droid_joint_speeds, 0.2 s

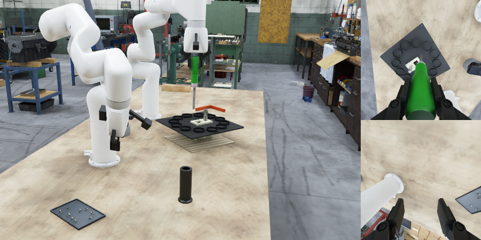R joints -10 -27 -43 141 -12 82 -51, 206 -544 189, -19 34 -92, 12 -92 -36, 58. L joints 104 15 -62 82 13 91 -38, 379 -69 381, 0 0 -100, -98 -17 0, 34. Camera 630 -1581 596, -19 94 -29, 98 21 2

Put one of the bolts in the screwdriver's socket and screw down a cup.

[-0.16, -0.21, -0.37, 0.16, -0.60, -0.65, -0.85, 0.30, 0.00, 0.00, 0.00, 0.00, 0.00, 0.00, 0.00, 1.00]
